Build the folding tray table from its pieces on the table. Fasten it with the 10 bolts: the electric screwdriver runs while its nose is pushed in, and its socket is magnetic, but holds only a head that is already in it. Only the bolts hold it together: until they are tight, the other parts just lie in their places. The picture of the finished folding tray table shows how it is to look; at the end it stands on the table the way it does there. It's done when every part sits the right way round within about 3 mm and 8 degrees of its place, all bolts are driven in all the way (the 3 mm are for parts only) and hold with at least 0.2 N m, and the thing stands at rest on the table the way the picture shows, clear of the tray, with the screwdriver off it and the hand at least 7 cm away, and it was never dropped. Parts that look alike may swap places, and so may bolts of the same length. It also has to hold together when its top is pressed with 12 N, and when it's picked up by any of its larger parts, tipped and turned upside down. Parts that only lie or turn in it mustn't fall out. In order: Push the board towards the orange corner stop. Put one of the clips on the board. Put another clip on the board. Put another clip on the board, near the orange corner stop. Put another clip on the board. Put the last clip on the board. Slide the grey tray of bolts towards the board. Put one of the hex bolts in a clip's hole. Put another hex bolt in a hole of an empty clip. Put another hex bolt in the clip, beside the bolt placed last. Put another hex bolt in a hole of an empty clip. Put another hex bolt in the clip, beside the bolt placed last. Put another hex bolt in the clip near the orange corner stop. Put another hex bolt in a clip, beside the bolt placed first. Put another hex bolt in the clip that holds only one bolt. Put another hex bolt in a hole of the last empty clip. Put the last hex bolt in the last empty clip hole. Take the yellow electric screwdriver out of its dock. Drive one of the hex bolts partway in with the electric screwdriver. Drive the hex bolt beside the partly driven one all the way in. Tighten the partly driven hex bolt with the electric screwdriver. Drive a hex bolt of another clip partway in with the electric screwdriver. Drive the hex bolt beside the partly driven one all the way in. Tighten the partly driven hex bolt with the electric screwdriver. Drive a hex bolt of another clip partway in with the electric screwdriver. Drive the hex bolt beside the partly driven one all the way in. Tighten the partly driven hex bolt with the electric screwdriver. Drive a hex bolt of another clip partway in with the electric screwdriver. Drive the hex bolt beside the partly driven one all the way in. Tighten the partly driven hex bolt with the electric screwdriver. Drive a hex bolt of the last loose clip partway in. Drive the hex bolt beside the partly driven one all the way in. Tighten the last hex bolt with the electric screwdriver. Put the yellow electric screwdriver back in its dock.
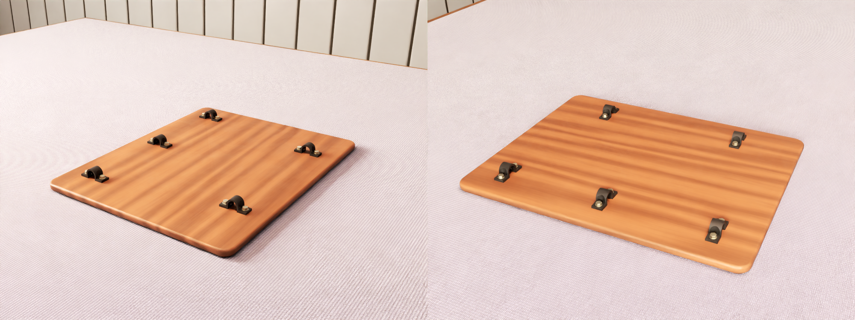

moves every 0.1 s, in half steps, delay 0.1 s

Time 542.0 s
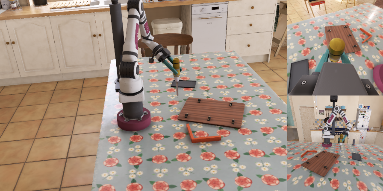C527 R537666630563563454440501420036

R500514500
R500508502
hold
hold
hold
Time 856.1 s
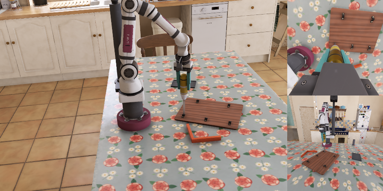C527 R538667582504600509592500460036

hold
R500506498
hold
hold
hold
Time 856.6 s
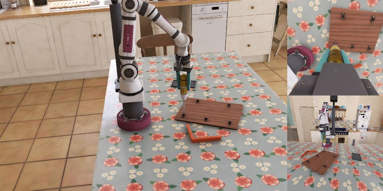C527 R538667582504600509592500460036

R500504500
R500506500
hold
hold
hold
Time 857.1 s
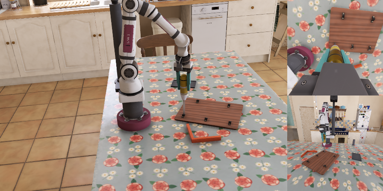C527 R538668582504600508592500460036

R498506498
hold
hold
hold
R500506498
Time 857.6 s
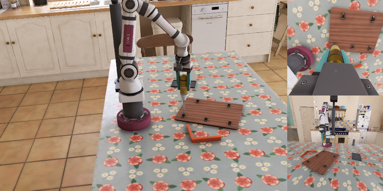C527 R538668582504600509592500460036

hold
hold
R498506500
hold
hold
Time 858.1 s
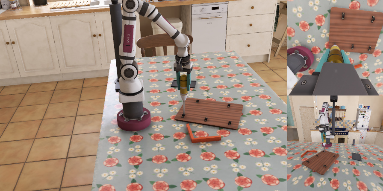C527 R538668582504600509592500460036

hold
R500506498
hold
hold
hold
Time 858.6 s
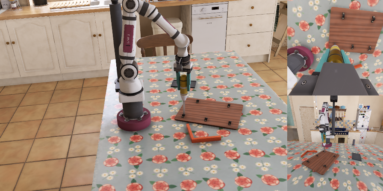C527 R538668582504600509592500460036

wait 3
R500508500
hold
hold
R498506498
hold
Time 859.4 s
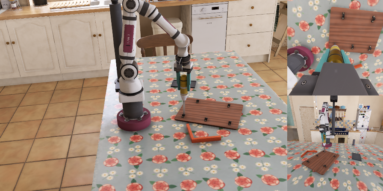C527 R538668582504600508592500460036

hold
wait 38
R504502497500500502500
R513496495501500506500
R523498491504500511500
R530502488507502515500
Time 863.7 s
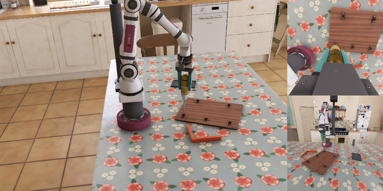C527 R539667582499600510592504460036

R534506485508502517500
R536510485508500517500
R534512485508500517500
R531514483508500517500
R529514484507500515500
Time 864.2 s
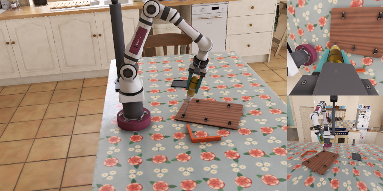C527 R547669578478596519588528462036

R525512485507500513500
R518508490504500509500
R511504496501500506500
R504500499498500502500
R500494500
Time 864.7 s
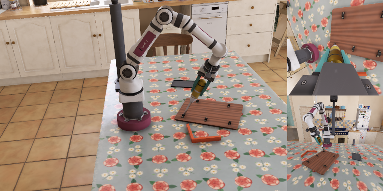C527 R552670576465590525583542464036

R498490502498498500500
R499488504500496500500
R502486518500492498500
R504484538499484496500
R501484563497472495500
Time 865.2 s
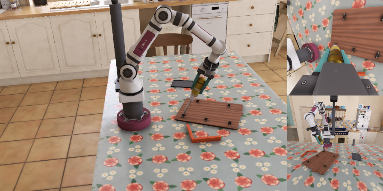C527 R552668579465591522585540467036

R497486586498462492500
R492486600498458490500
R488484600500458488500
R482484600502458489500
R475486599502456489500
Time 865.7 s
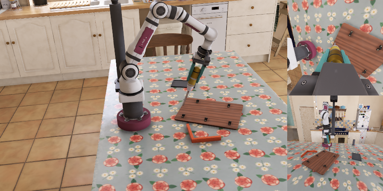C527 R550665602469595507595532498036

R469488598502456489500
R464488595504456489500
R457488590506458491500
R450490586506458491500
R444492585506458491500
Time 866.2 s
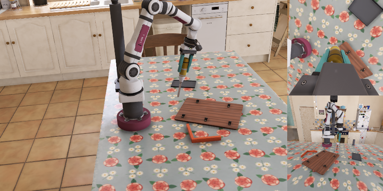C527 R540662627477597498591522536036

R438492584507456493500
R431494581507456493500
R428496576509458492500
R422496569509458494500
R416496566509458494500
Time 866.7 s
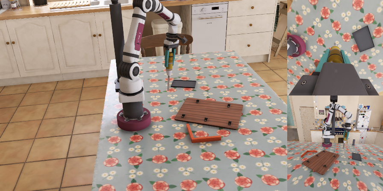C527 R522661647488599496571512569036

R410496561509458494500
R409496553509458496500
R411500545509460496500
R416506538510464498500
R435518530508472498500
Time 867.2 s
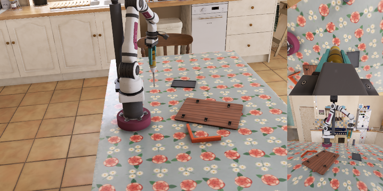C527 R499661661495600500542502591036

R457526519506482501500
R479528508502492502500
R493528504
R500522500
R500512498500500500500
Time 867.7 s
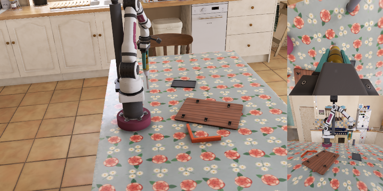C527 R491668664495600502531499595036

R502504498
hold
hold
R500498500
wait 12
R500500500
hold
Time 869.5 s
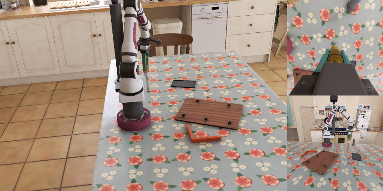C527 R491670664495600502531499595036

R500500500
R500500500
R500502500
hold
R500500500
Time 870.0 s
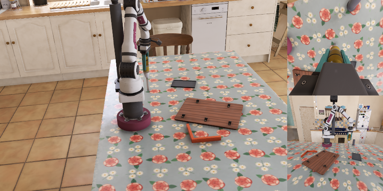C527 R491670664495600502531499595036

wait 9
R500500500500500500509
hold
hold
hold
hold
hold
hold
hold
R500500500500500502500
R498500500503500505500
R498500500504500509500
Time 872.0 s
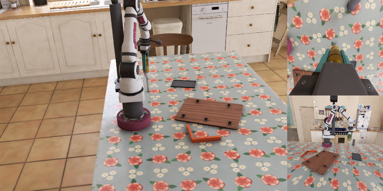C527 R491670664495600502531499595036

R498500500505500513500
R496502503506500517500
R496498501506500519500
R496498501506500521500
R498500500509500523500
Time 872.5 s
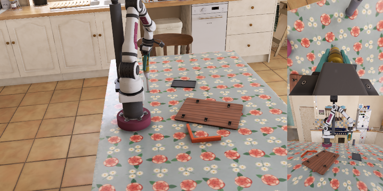C527 R491670664483598506531499595036

R498498500509500525500
R496498503509500525500
R496498503507500525500
R496498501510500527500
R496498501510500529500
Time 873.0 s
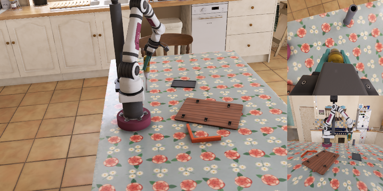C527 R490670665460591513531500595036

R496498501507500525500
R498496500507500525500
R498496500509500523500
R498498502508500521500
R498498502506500519500
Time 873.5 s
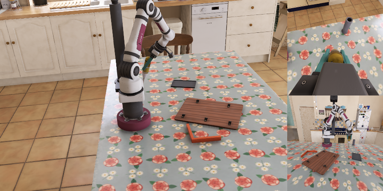C527 R489670665442579519531500595036

R500496500506500517500
R498498498503500514500
R498500500502500512500
R500500500502500508500
R502500500503500504500
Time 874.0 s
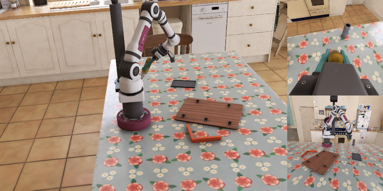C527 R489670665431569522531500595036

hold
R500500500
hold
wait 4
R500498500500500502500
hold
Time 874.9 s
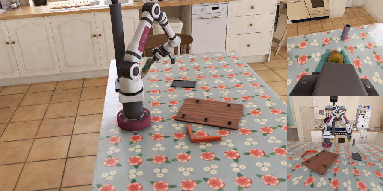C527 R489670665430568523531500595036

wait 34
R500498500500500500490
hold
R500500500
hold
R502500500
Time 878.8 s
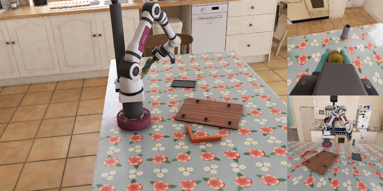C527 R489670665430567523531500595036

hold
hold
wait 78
R500496500
R500492500
R500484502500502500500
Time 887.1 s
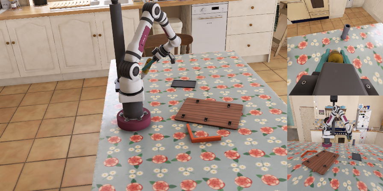C527 R489670665430567523531500595036

R505470503500502498500
R516462509497504495500
R537460519495508487500
R557464529492512479500
R575470540489516474500
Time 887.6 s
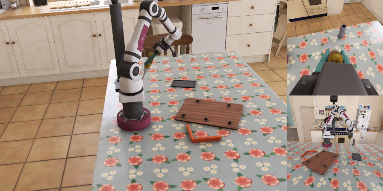C527 R496661669438575524536500593036

R587478548488518472500
R597488547488520470500
R602498540488520470500
R601504533486518472500
R587510527489516476500
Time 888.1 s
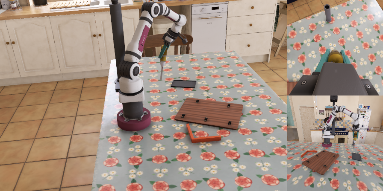C527 R520658680462590521551501586036

R565520519492512479500
R541526512495508487500
R519528504
R508524500500502498500
R502516500
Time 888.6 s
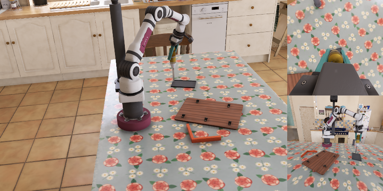C527 R530664682473594520556499583036

R500508500
R500502500
hold
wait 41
R500500500
hold
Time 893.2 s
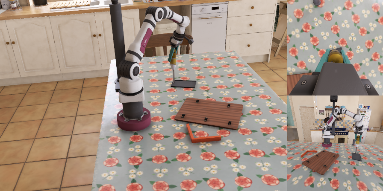C527 R530666683473594520556499583036

R500500500
R500500500
R500502498
hold
R500500500
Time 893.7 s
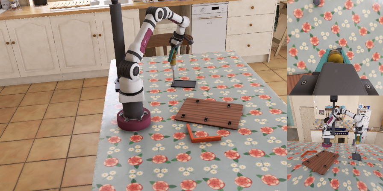C527 R530667682473594520556499583036

R500500502
R500500500
R500500500
R500500500
R498502500
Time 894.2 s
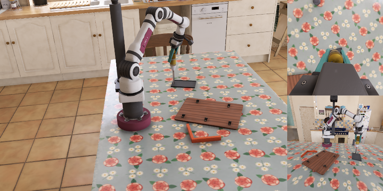C527 R530667683473594520556499583036

hold
R500500500
R500500500
R500502500
hold
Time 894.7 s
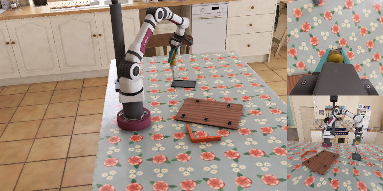C527 R530668683473594520556499583036

R500500500
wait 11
R500500500500500500509
hold
hold
hold
hold
hold
hold
hold
R498500500500500502500
R498500500503500505500
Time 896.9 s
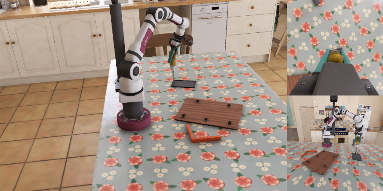C527 R530668683473594520556499583036

R496498501506500509500
R496498503509500513500
R496498503511500514500
R495500503512500518500
R495498503512500520500
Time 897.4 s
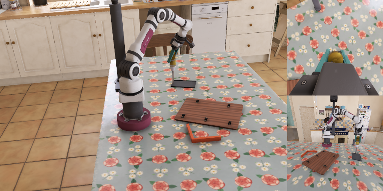C527 R529668683464590526556499583036

R495496505515500522500
R495496503515500522500
R495494503515500522500
R495496503515500522500
R495494503515500522500
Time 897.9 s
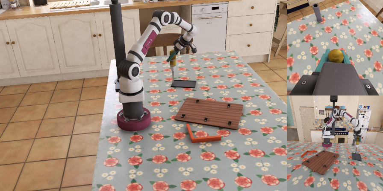C527 R528667684448578536556499583036

R495496503515500522500
R495498503512500520500
R496498503509500516500
R502500500496500493500
R502502498
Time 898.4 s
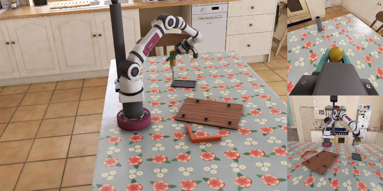C527 R527666685437564543557500583036

hold
hold
hold
R502498500
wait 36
R500498500500500502500
R500498500501500504500
